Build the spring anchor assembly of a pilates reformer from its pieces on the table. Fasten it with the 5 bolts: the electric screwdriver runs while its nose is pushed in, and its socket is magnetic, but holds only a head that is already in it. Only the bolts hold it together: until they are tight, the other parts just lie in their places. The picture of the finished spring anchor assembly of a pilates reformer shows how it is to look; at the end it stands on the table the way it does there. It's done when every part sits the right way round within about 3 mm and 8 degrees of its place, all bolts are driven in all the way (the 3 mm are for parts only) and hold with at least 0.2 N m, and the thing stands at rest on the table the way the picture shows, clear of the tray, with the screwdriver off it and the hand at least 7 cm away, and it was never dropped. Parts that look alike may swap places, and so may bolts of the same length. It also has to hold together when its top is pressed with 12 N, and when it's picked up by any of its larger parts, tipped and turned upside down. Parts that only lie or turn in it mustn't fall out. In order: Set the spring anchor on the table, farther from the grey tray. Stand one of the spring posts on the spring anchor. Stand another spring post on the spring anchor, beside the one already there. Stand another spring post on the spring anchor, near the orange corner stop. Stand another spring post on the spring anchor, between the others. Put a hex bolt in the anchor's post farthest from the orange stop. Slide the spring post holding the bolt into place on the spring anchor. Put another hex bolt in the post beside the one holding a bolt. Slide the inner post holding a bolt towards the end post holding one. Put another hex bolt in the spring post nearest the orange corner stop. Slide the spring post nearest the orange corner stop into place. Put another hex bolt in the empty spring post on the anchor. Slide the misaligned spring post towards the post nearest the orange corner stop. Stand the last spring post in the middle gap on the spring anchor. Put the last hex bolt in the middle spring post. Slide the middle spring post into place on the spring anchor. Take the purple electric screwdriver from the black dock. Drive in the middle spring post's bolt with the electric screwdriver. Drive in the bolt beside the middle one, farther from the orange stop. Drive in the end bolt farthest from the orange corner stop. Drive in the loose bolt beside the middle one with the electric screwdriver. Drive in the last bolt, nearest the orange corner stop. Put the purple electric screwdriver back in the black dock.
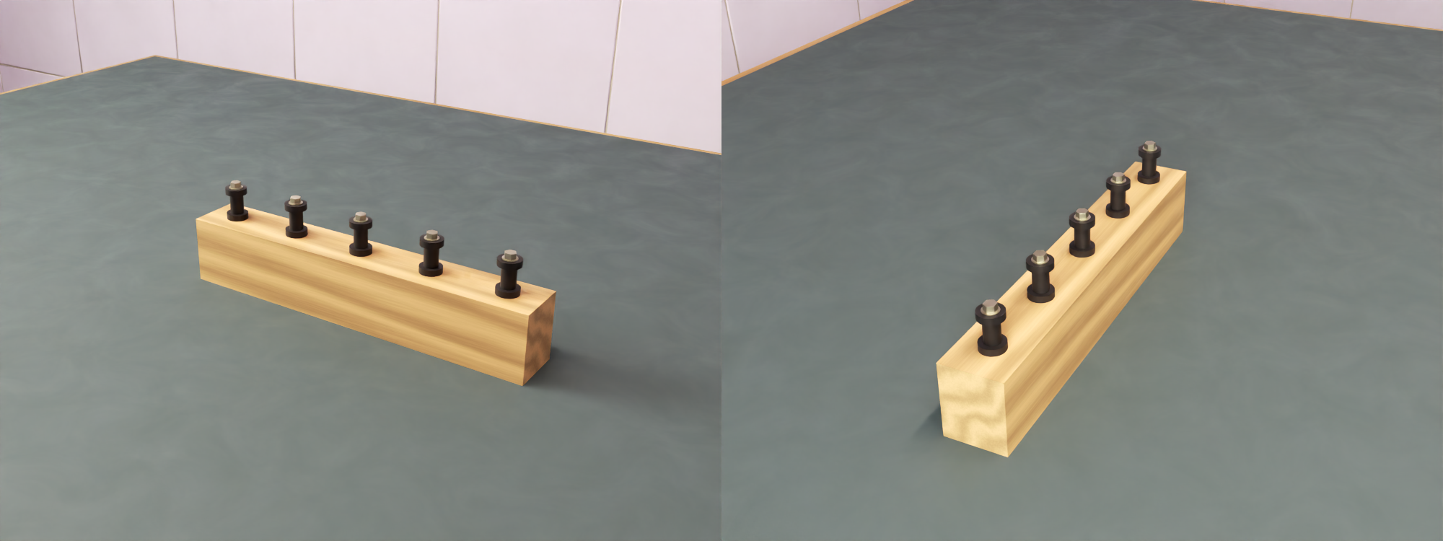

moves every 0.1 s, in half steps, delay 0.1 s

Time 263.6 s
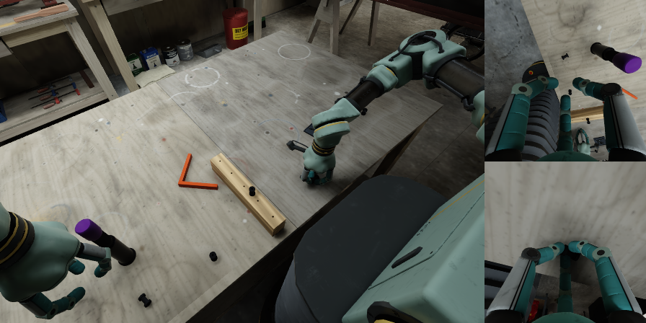C552 R548662356500600499587500548010t500490647i512507647m487507647e605578388 L430602270501600500419501559027t500522646i519490646m481490646e434558202

Ri493496497m508496497
Rm507497497
hold
Rm507498497
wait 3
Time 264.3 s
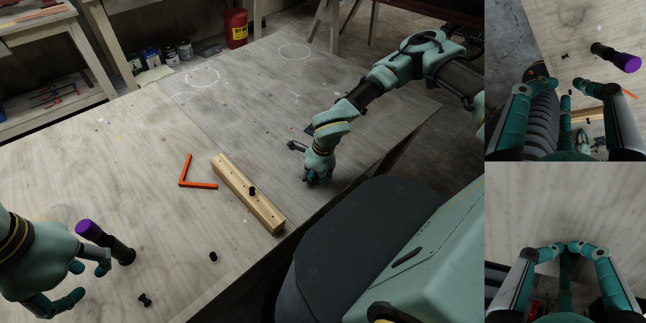C552 R548663356500600500588500548008t500490646i512506647m488506647e605579388 L430602270501600500419501559027t500522646i519490646m481490646e434558202

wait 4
Rm507499497
R502500498
R502494498
R504474498
R506448496
R502422494496498504500i492497497
